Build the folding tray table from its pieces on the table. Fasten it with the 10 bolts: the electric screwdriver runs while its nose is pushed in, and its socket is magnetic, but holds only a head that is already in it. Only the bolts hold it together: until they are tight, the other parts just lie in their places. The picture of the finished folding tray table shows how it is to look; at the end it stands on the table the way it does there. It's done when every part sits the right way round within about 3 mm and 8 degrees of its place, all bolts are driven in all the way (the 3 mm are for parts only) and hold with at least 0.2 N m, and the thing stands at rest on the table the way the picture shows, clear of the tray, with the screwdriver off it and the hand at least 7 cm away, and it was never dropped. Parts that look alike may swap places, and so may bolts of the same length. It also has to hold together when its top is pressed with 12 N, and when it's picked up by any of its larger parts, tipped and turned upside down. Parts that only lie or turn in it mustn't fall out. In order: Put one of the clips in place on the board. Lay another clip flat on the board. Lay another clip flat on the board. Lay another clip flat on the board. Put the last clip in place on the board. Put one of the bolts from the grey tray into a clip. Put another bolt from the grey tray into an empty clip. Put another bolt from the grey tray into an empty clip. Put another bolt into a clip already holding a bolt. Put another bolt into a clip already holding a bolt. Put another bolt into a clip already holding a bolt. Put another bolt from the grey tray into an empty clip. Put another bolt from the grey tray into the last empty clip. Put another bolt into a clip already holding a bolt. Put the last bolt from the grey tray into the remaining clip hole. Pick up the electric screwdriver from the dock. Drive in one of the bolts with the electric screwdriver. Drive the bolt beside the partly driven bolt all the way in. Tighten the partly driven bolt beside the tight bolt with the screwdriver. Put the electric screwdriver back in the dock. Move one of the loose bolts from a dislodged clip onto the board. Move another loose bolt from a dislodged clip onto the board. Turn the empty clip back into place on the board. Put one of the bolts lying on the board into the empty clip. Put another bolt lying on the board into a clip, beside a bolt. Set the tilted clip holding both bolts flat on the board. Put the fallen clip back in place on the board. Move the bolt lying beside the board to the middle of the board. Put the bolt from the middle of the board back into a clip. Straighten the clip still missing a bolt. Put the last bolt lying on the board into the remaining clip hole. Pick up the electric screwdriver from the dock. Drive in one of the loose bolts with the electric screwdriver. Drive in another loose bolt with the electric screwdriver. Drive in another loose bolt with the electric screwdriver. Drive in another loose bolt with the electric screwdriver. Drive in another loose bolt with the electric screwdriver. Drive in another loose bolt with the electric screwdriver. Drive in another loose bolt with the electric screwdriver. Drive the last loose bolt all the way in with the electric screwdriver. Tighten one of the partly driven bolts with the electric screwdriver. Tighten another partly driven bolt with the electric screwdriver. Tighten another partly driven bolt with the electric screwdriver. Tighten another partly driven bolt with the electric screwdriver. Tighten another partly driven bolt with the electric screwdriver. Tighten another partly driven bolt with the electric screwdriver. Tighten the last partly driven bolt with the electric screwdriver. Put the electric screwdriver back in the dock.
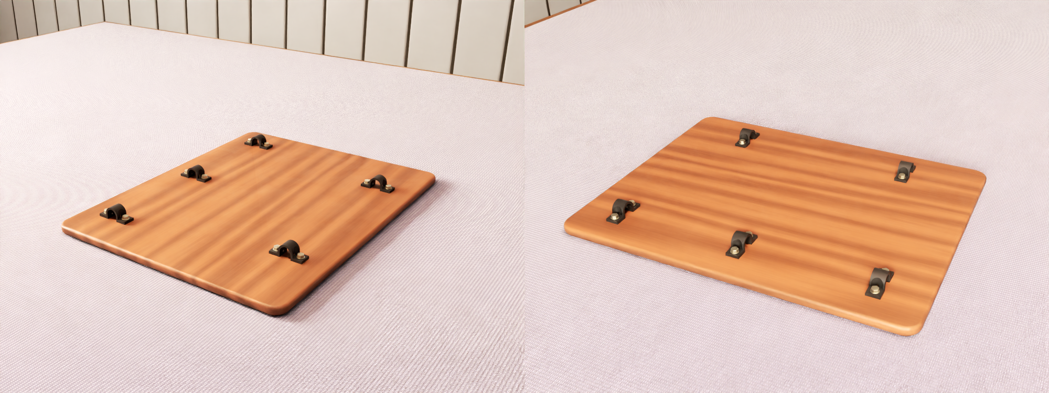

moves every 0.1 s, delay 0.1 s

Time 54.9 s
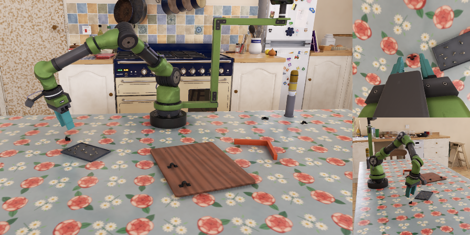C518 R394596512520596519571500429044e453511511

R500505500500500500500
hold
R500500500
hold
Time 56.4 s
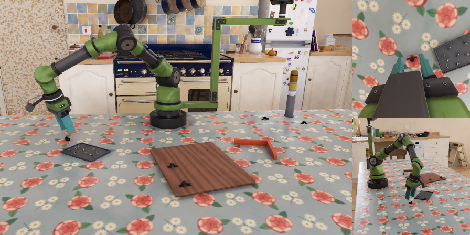C518 R394600511520596520571500430044e452513510

R497509497
R498509497500498500500
R498509498
R498509498500499500500
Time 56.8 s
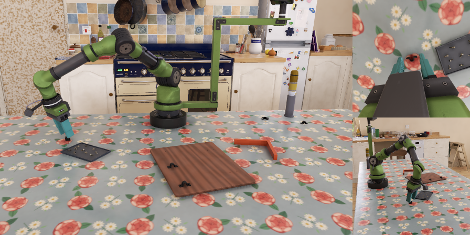C518 R393604510519596521573500432044e451516509

R498507498500499500500
R499506498
R499505499500499500500
R499503499
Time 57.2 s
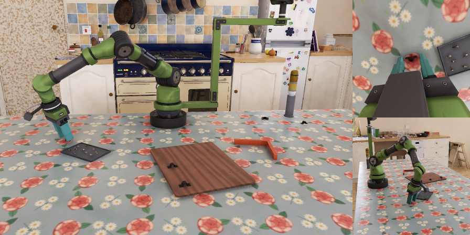C518 R392607509519596521574500433044e450518508

R499502499499499500478
hold
R500500500500500500500
hold
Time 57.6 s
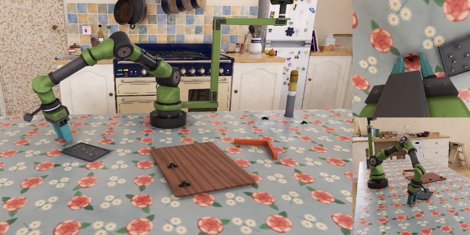C518 R392608509519596520575499433043e450518508

hold
hold
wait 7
Re504504495
hold
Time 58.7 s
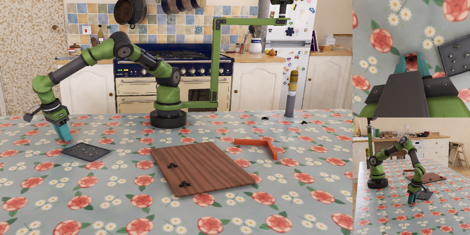C518 R392607509519596520574500433031e450519508

hold
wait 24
R500497500
R500491500
R501481500
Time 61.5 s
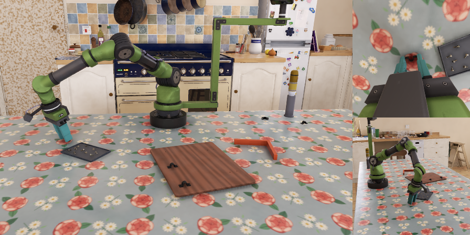C518 R392607509519596521574500433031e451518507

R501472499
R503471497499496500500
R506476493498491500500
R511486487497483500500
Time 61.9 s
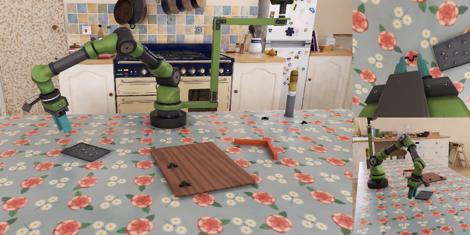C518 R392597509518596520576499435031e453514509

R516495482496475501500
R523500476495467500500
R527501472494461500500
R530500471495458499500
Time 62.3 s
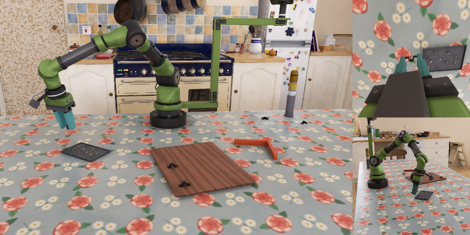C518 R400593500509598520596497472031e465506508

R531499472496457498500
R532500475497456497500
R533501477498456497500
R535500478500456497500
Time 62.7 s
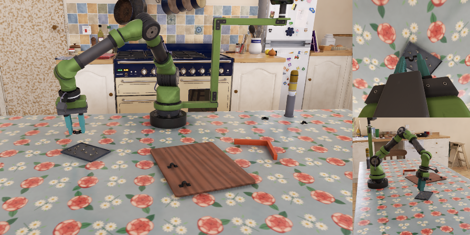C518 R414594488500599517593494535031e476500510

R536500479501457496500
R535501481502457495500
R534501482503457495500
R536501484504457494500
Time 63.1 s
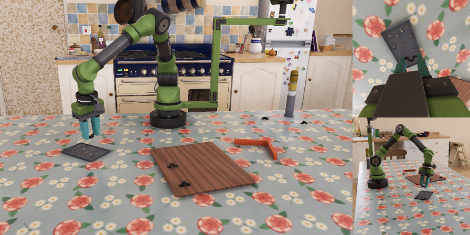C518 R428594479495598517553488584031e483497512

R537500486505457493500e515498502
R537500488507458493500
R538501490508458492500e518502497
R538501492508458491500
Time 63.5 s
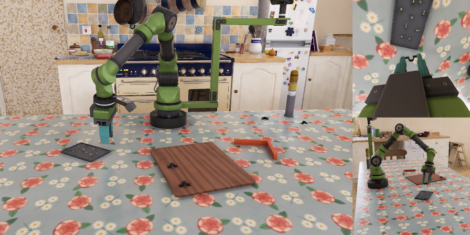C518 R444594473493597521492478597031e490497512

R538501494509458490500e515503498
R537499496511459490500
R537499498512460489500e513505496
R537498500513461488500
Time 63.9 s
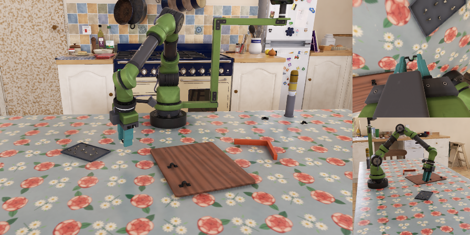C518 R460594470491595530434472570031e496498511

R537499503514461487500
R536499505515461487500
R534499505516463486500
R531498505517466486500
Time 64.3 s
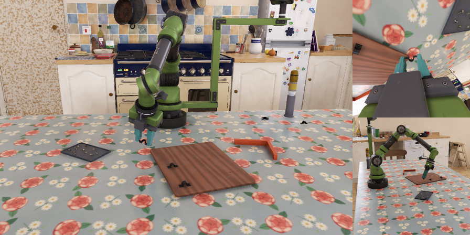C518 R476593471488589543404479516031e499500509

R528499505516470487500
R522502505512478490500
R515505504509485493500
R509513503505492496500
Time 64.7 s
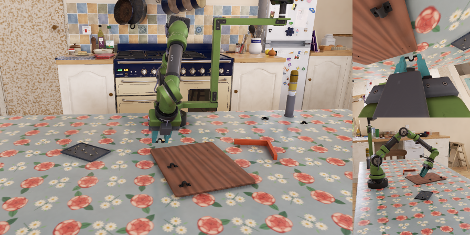C518 R486593473483582555403497475031e501504506

R505520502502497499500
R502519501500499500500
R501512500
R501505500
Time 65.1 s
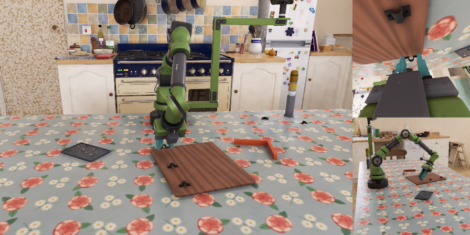C518 R488600474481580557405500469031e502507503

R500502500
hold
hold
hold
hold
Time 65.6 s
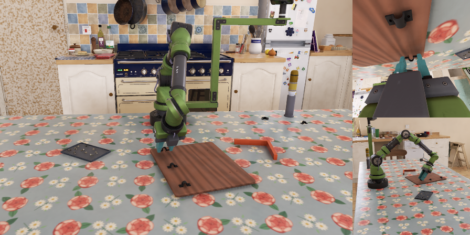C518 R488601474481580557405500469031e502508503

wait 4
R500500502
R499501504
R498501505
R497501505
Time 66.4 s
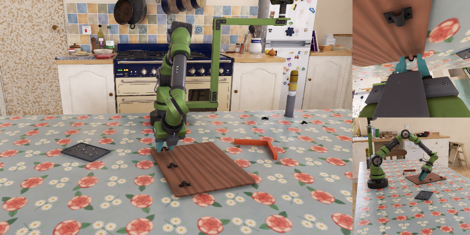C518 R488602475481580557405500469031e502507504

R497501505
R498501505
R498501506
R498502505
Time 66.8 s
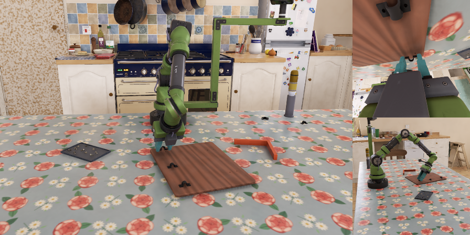C518 R487602478481580557405500469031e501506505

R498502505
R498502504
R499502503
R499502502
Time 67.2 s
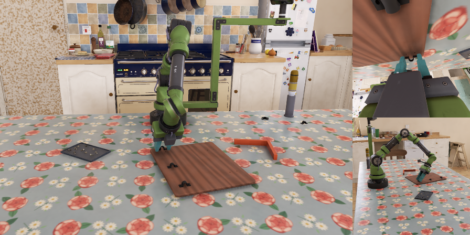C518 R486603479481580557405500469031e501505505

R500502501
R500502500
R500502500
hold
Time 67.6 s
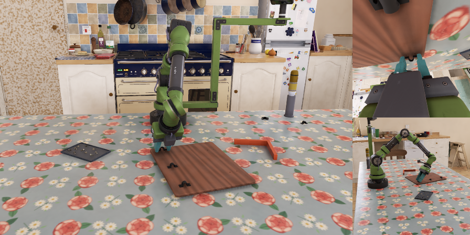C518 R486604480481580557405500469031e501506505

R500502500
R500502500
R500502500500500500514
R500502500500500500513
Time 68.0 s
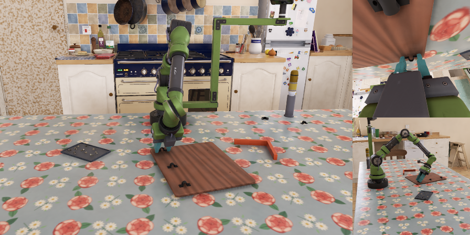C518 R486604479482580557405500469031e501506504

hold
hold
R500500500
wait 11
R499500501
R499501503
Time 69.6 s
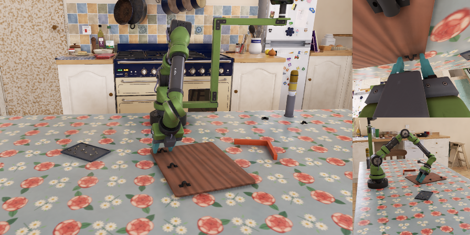C518 R486605479481580557405500469044e501506504

R499501504
R499501503
R499502502
R499501501500500500478
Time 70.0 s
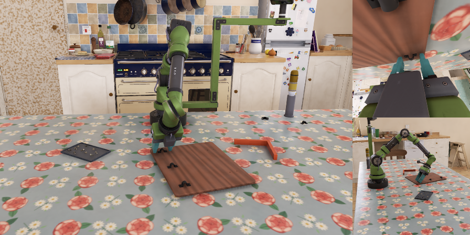C518 R486605480482580557405500469044e501506505

hold
hold
hold
R500501501
hold
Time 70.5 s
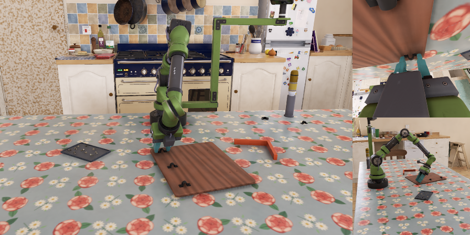C518 R486605481482580557405500469032e501505505

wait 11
R500502500
hold
R501501499
hold
R501502500500500500500
R501502500500500500514
R501501500500500500512
hold
hold
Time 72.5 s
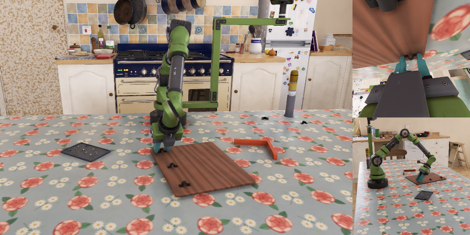C518 R486605480481580557405500469035e501506505

hold
hold
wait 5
Re493500499
hold
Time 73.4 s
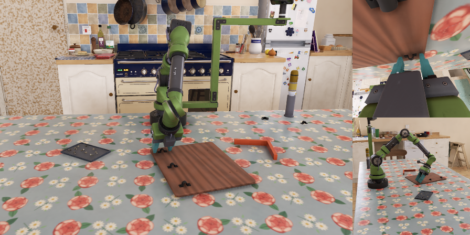C518 R486605480481580557405500469043e500506505

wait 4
R500502500
R499502501
hold
R499501501
hold
R499501501500500500478
hold
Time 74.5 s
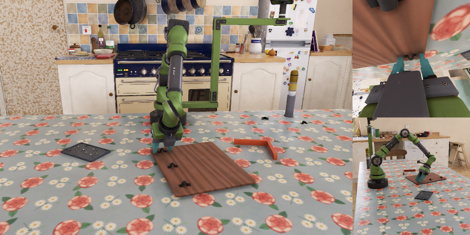C518 R486605481481580557405500469044e499505505

hold
hold
hold
hold
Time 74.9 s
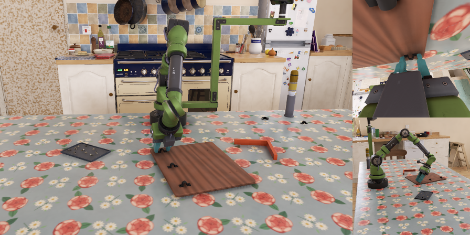C518 R486605481481580557405500469032e499505505

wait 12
R501502500
hold
R501501500
hold
R500501500500500500514
R500501500500500500512
hold
hold
hold
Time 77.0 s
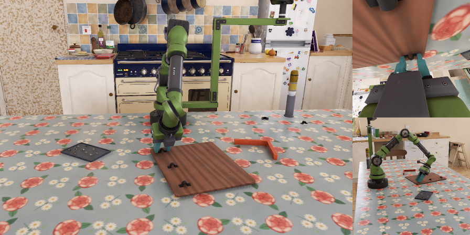C518 R486605481482580557405500469038e499505505

hold
hold
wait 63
R500498500
R499494500
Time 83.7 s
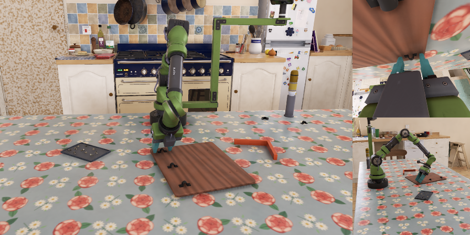C518 R486605481481580557405500469044e499505505

R500484500
R501474500499501500500
R503474498497503502500
R506481496494505505500
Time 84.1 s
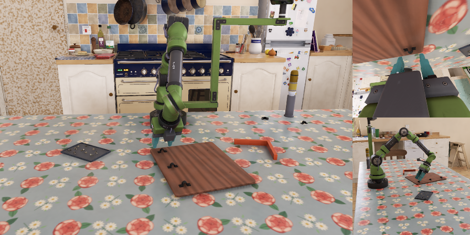C518 R486597480482581556405499470044e499500509

R511491492488511508500
R516498488481517511500
R522501485476523512500
R527502483473527512500
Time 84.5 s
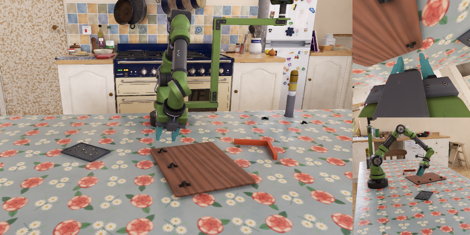C518 R491593476480589542402482491044e504495516

R531502484472530509500e530490526
R532501485471532505500e539494529
R534501486472534501500e540497531
R536501487473535497500e538501530
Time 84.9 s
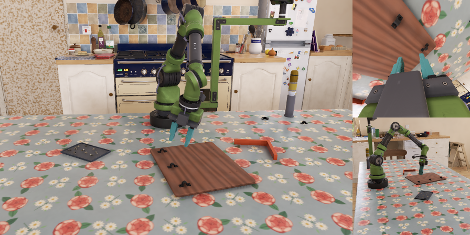C518 R504594470481597512413477544044e518493527

R537501489475536494500
R537500491478536491500
R538499494480536487500
R539499496482536484500e499492518
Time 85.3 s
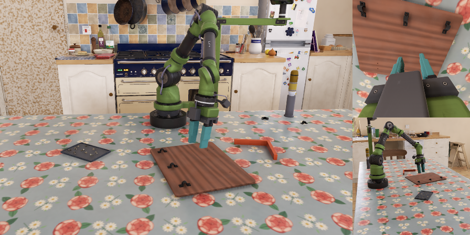C518 R520594465489598485448507585044e528492538

R540499499485536481500e492491513
R540499501487536478500e491491510
R540499504490535476500e492493508
R540499505493535474500
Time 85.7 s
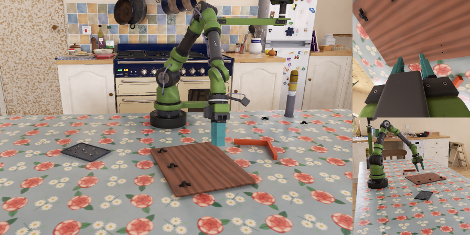C518 R537594464504594465504535594044e525489542

R539498507497534473500e495496504
R539498510500533472500
R540498513503533471500
R540499515506532471500
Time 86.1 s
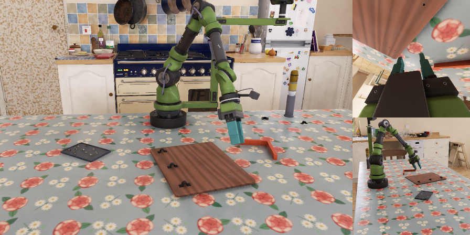C518 R554593468520587455561525576044e523488544

R535499515508528474500
R529499515508524477500
R527499516509522479500
R530498518512524478500e484499482
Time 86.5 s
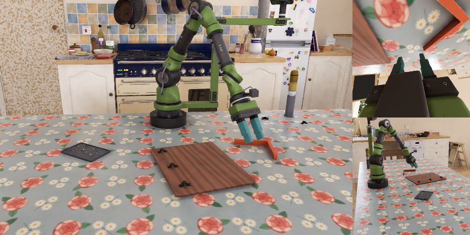C518 R567593473532582453587494549044e520487542

R534498522516526475500e485502480
R535498526519528474500
R534498529522528475500
R532499531524528476500
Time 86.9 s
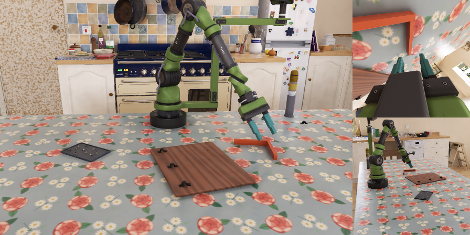C518 R582593483544579457587452501044e514488533

R531500533525528478500
R528500535527528480500
R526500535529528482500
R524500536530528485500
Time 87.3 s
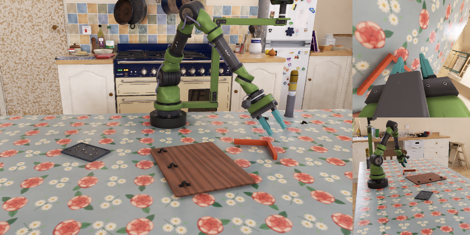C518 R593593495552578464563437454044e513490527

R522501539531528487500
R519501541531529490500
R517501540531530493500
R515501541531530495500
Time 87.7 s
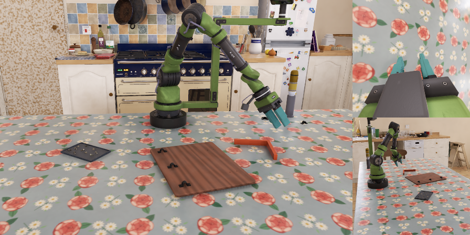C518 R604593513555580478516464408044e516494523

R512501541531530497500
R509501542530531500500
R508501542530531503500
R506501543528532506500e514511495
